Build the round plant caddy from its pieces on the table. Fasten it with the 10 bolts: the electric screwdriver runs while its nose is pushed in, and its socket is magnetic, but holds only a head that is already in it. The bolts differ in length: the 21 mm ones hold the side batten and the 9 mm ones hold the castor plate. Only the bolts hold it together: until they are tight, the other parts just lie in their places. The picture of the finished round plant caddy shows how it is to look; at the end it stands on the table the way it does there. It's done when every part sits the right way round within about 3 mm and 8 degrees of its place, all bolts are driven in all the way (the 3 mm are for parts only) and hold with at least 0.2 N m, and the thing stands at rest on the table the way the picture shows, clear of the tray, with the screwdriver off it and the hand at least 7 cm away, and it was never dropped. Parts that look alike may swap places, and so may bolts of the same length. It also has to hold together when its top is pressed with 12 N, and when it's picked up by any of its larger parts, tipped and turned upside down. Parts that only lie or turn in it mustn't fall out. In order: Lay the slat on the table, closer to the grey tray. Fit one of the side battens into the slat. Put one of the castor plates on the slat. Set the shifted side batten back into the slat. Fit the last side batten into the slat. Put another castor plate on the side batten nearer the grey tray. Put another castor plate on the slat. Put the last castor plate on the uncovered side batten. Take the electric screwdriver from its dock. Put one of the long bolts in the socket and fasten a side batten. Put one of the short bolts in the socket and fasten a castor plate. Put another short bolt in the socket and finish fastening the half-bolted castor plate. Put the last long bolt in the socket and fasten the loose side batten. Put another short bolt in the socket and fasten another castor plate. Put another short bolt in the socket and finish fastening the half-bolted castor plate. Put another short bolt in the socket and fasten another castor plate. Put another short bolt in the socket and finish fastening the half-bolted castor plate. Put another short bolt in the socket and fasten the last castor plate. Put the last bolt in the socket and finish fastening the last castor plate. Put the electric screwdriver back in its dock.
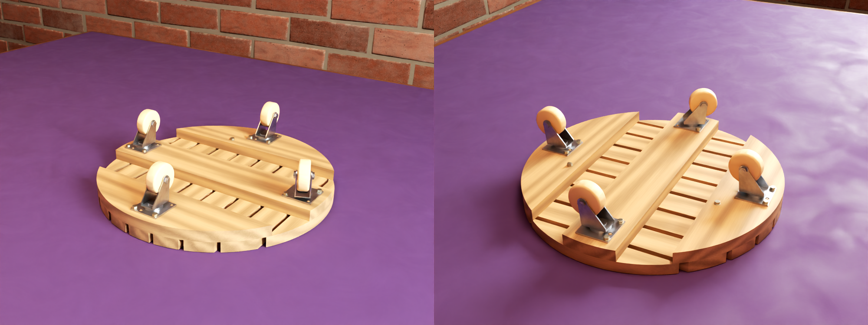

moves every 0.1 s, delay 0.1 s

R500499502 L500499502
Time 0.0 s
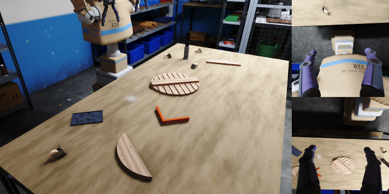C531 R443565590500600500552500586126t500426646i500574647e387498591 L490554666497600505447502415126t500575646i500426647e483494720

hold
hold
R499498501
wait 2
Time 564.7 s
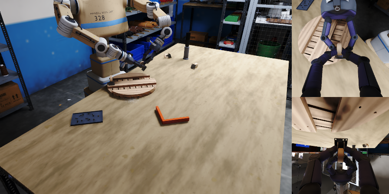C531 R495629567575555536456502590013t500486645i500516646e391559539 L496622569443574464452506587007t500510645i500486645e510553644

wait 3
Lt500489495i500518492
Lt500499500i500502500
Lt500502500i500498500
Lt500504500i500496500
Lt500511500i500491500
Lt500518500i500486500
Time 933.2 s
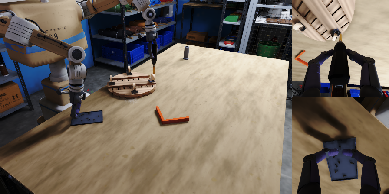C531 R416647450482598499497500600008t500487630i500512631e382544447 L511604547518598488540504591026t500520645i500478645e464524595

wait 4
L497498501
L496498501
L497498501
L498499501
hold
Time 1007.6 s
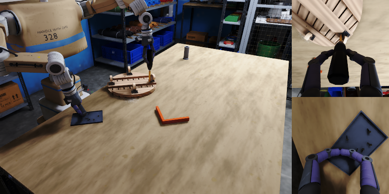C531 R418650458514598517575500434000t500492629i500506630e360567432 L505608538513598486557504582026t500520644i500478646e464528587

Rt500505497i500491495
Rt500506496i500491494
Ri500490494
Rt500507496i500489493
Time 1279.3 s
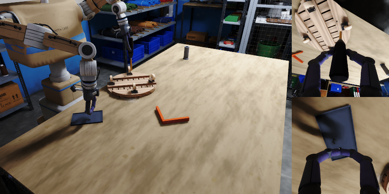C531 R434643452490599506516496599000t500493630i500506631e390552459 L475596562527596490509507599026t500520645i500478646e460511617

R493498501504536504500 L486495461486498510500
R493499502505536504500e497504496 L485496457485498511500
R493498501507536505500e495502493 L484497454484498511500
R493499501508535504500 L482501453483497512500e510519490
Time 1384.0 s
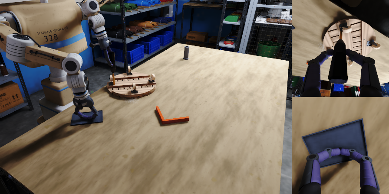C531 R428651451502598518599500489000t500493631i500506632e378559444 L451608528532595493507505600026t500520644i500478646e451517575

R499494502t500518485i500473475
hold
hold
hold
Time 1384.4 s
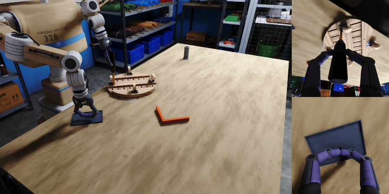C531 R428649451502598518599500489000t500493630i500506631e378557443 L450608528532595493507505600026t500520644i500478646e451517575

hold
hold
Rt500515487i500475478
Rt500513489i500478482
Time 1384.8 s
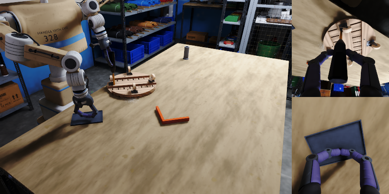C531 R428649451502598518599500489000t500493630i500506630e378557443 L450608528532595493507505600026t500520644i500478646e451517575

Rt500511491i500481485
Rt500509494i500485489
Rt500506496i500488492
Rt500504497i500492495 Li500547470
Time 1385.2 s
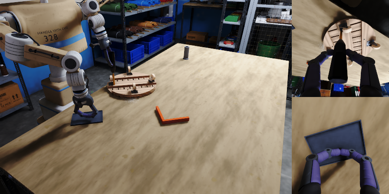C531 R428649451502598518599500489000t500493629i500505630e378557443 L450608528532595493507505600026t500520644i500478646e451517575

Rt500501499i500496497
Ri500497497
hold
hold
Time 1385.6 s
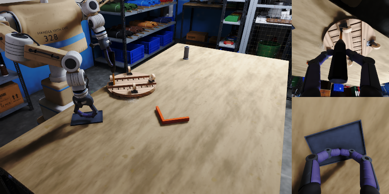C531 R428649451502598518599500489000t500493629i500505630e378557443 L450608528532595493507505600026t500520644i500478646e451517575

Rt500502499i500496498
hold
hold
hold
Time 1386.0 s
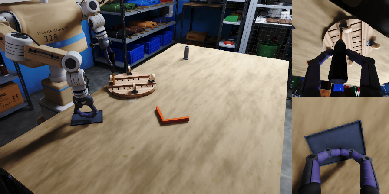C531 R428649451502598518599500489000t500493629i500505630e378557443 L450608528532595493507505600026t500520644i500478646e451517575

hold
hold
hold
hold
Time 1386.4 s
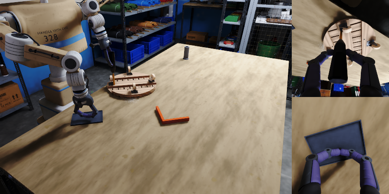C531 R428649451502598518599500489000t500493629i500505630e378557443 L450608528532595493507505600026t500520644i500478646e451517575

hold
hold
Ri500496498
hold
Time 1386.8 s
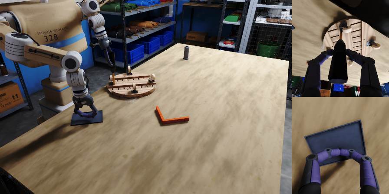C531 R428649451502598518599500489000t500493629i500505630e378557443 L450608528532595493507505600026t500520644i500478646e451517575

Rt500503499
hold
hold
Ri500495497
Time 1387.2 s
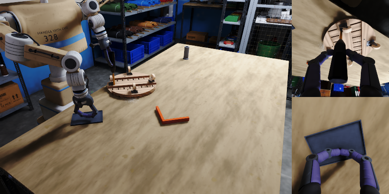C531 R428649451502598518599500489000t500493630i500505630e378557443 L450608528532595493507505600026t500520644i500478646e451517575

hold
hold
hold
hold
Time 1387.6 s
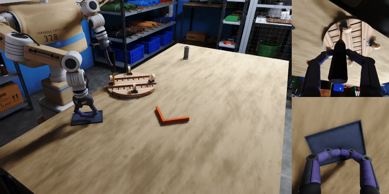C531 R428649451502598518599500489000t500493630i500505630e378557443 L450608528532595493507505600026t500520644i500478646e451517575

hold
hold
hold
hold
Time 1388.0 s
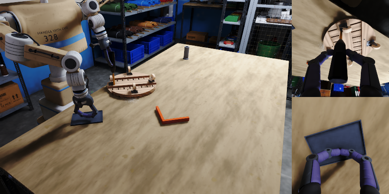C531 R428649451502598518599500489000t500493630i500505630e378557443 L450608528532595493507505600026t500520644i500478646e451517575

hold
hold
hold
hold
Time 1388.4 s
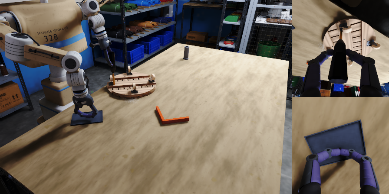C531 R428649451502598518599500489000t500493630i500505630e378557443 L450608528532595493507505600026t500520644i500478646e451517575

hold
hold
hold
hold
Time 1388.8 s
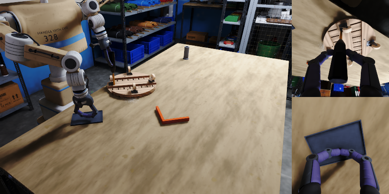C531 R428649451502598518599500489000t500493630i500505630e378557443 L450608528532595493507505600026t500520644i500478646e451517575

L500500502
L500498502e497496500
Rt500503498i500494497 L499497501
Rt500504498i500493496 L499496501e495495500
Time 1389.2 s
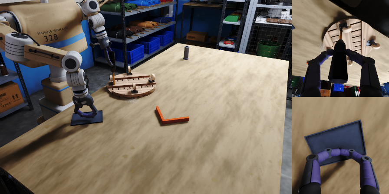C531 R428649451502598518599501489000t500493630i500505630e378558443 L451607528532595493507505600026t500520644i500478646e451516575

Rt500503498i500495497 L499495501
L499494501
L500491501e497494501
L500489501
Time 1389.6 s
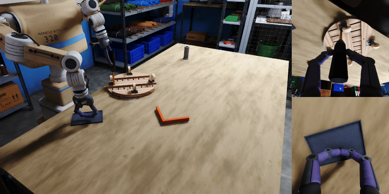C531 R428649451502598518599500489000t500493630i500504631e378558443 L451606528531595493508505600026t500520645i500478646e449514576

L499488502e494490503
L499486502
L499485502e494490504
L499486502
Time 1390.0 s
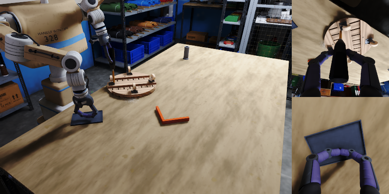C531 R428649451502598518599501489000t500493630i500504631e378558443 L451601528531595492508505600026t500520645i500478646e447510577

L499491502
L500495501
hold
hold
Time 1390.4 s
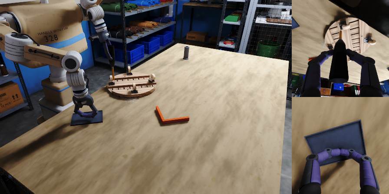C531 R428649451502598518599500489000t500493630i500504631e378558443 L451598529531595492508505600026t500520645i500478646e446507579

hold
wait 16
R498497502501500500500 L499497500499500501500
R498494502503501499500 L500496497497500502500
R497491503506504497500e491497491 L501495492493501504500
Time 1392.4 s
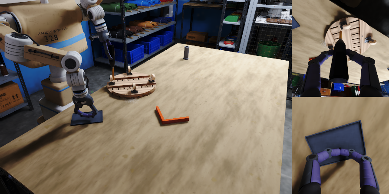C531 R428649451502598519599500489000t500493630i500504631e378558443 L451598528530595492507506600026t500520645i500478646e446507579

R496490504509507495500 L500494487488501506500
R495490505513509493500t500504498i500494496 L500496482483502509500
R495490506516510492500i500493496 L500499476478503512500
R496491506516510491500t500505497i500492495 L500504471475503514500
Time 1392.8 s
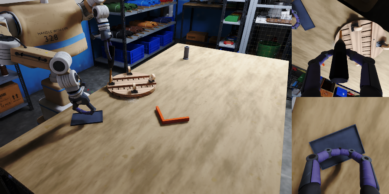C531 R427645453513593533597495477000t500493630i500504631e369558436 L451597520520594472508527596026t500521645i500478646e453510586

R496494506515510491500 L500509467473503516500e533543529
R497497505511508494500t500506496i500491494 L499515465473503515500
R497498503507505496500i500490493 L498519466474503513500
R498499502504502497500t500507496i500489493 L496522469478502511500
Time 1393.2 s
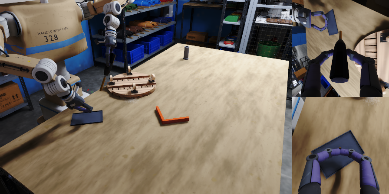C531 R427643456527584547593491463000t500493630i500504631e357563429 L450603504498578437502563578026t500521645i500479646e466527597

Rt500507495i500488492 L495522472482501509500i500546470
Rt500508495 L493519476487501507500e502538493
Ri500487491e504499501 L493516480491501504500
Rt500509494i500486490 L493511485495501502500
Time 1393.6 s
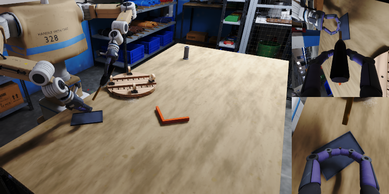C531 R427643456529582549592490462000t500494630i500505631e354565428 L448612491488561422494578562026t500521645i500479646e470548598

Ri500485490 L494505489
Rt500510493i500484489 L495504494
Rt500508495i500487492 L497500497
Rt500505497i500491495 L498499500
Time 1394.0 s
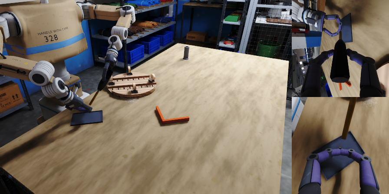C531 R427643456529582549592490462000t500494630i500504630e354564428 L446615486487559420494580560026t500521645i500479645e469552593

Rt500503498i500495497
L499498501
hold
hold
hold
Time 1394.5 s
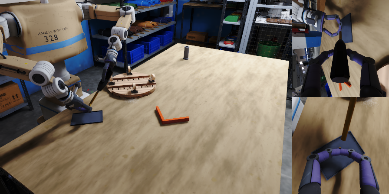C531 R427643456529582549592490462000t500494630i500504631e354564428 L446616486487558420494580559026t500521645i500479645e469553593

hold
hold
hold
hold
hold
hold
hold
Lt500468484i500545471
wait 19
L498501500
L495504498
L494504496
L496502496499500499500
R499497501 L497501497
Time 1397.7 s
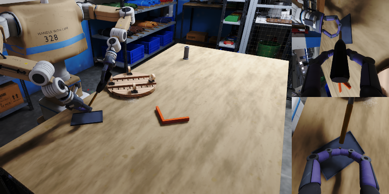C531 R427643456529582549592490462000t500494630i500504631e354564428 L445618485487559420494580560026t500521645i500479645e468554591

L497501499
L498500499
L499499500
L499498500
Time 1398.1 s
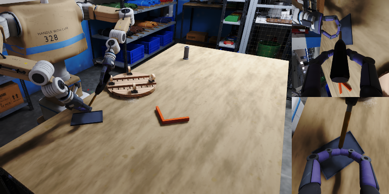C531 R427643456529582549592490462000t500494630i500504631e354564428 L444619483487558420495581559026t500521645i500479645e467556589

L498499500
hold
L498499501
R500498503501503502500 L497498502
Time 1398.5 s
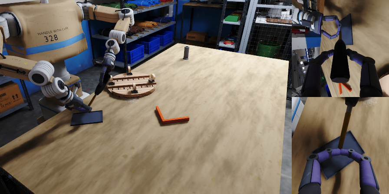C531 R426643455529582549592490462000t500494630i500504631e354564428 L443619483487558420495581559026t500521645i500479645e467556589

R500498503503507504500
R500497503503509505500 L498498501
R499497503503509506500 L498499500500500501500
R499498503502506504500 L498499500502497504500
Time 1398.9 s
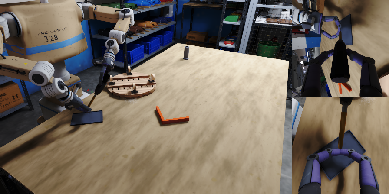C531 R426643456529582549589496454000t500494630i500504631e354565428 L443619483488558420495581559026t500521645i500479645e467556589

R500498503501503501500 L498498500504494508500
L498498500502498503500i500545472
L499499500497504495500
L500499500494508490500
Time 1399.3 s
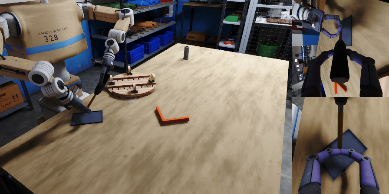C531 R426643456529582549586500449000t500494630i500504631e354565428 L443619483487560421488578561026t500521645i500479645e467556588

Rt500503498 L500499500493509489500
L499499500495507493500
hold
hold
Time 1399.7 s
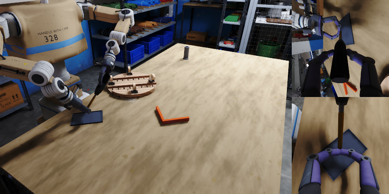C531 R426643456529582549586500449000t500494630i500504631e354565428 L443619482486555418505583555026t500521645i500479645e467557589

L498499501499500500500
hold
hold
hold
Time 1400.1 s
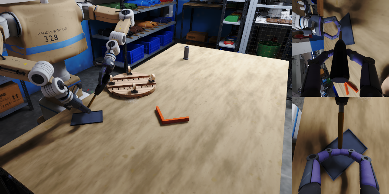C531 R426643456529582549586500449000t500494630i500504631e354565428 L443619482486555418506584555026t500521645i500479645e467557590

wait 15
L499498501
hold
L500497502
L501495504
R500498502 L502494505t500468483
L502493506
L503493507e502493503
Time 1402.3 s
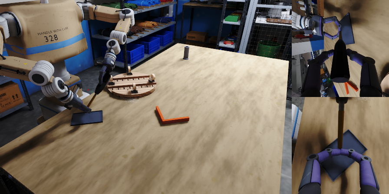C531 R426643456529582549586500449000t500494630i500504631e354565428 L444618483486555418506584555026t500521645i500479645e468557591

L504493507501501499500
R499499501 L504493505501501498500
L503493504501501498500
R500499501500499500500 L502495503501501498500
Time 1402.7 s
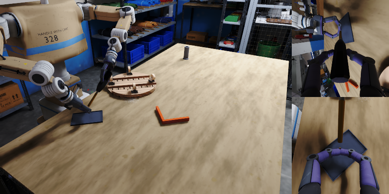C531 R426643456529582549586500449000t500494630i500504631e354566428 L445616485486556418507583555026t500521645i500479645e469553592

R500499501499497499500 L502496502500501498500
R500498501498496497500
R500498502498495496500
R500498501498494497500 L500497501
